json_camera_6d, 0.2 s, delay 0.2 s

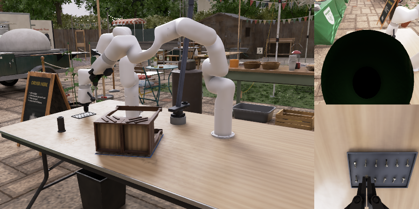R -511 29 2076, 1 97 25, -66 19 -72, 2. L -315 -144 1481, -56 51 65, 67 -19 72, 29. Camera 544, -3 -97 -23
{"right": {"position": [-0.511, 0.029, 2.076], "rotation": [0.748, 0.156, -0.645, -0.664, 0.193, -0.723], "gripper": 0.002}, "left": {"position": [-0.315, -0.144, 1.481], "rotation": [-0.493, -0.839, 0.231, 0.667, -0.194, 0.720], "gripper": 0.029}}

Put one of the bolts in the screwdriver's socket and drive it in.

{"right": {"position": [-0.492, 0.012, 2.001], "rotation": [0.735, -0.049, -0.676, -0.654, 0.214, -0.726], "gripper": 0.000}, "left": {"position": [-0.315, -0.135, 1.484], "rotation": [-0.492, -0.839, 0.233, 0.668, -0.193, 0.718], "gripper": 0.000}}
